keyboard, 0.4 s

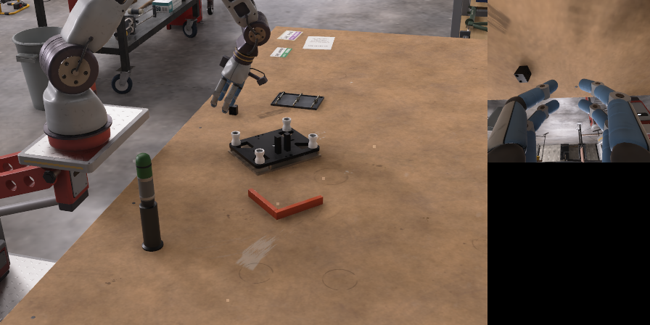R -92 849 1999, -40 91 12, -31 -1 -95, 31, tips 18 -24 147, 18 24 147, -18 23 146, -18 -24 147. Base. Camera 928, -2 46 89, 100 4 0

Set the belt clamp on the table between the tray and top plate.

> a1 f19 w3 x1
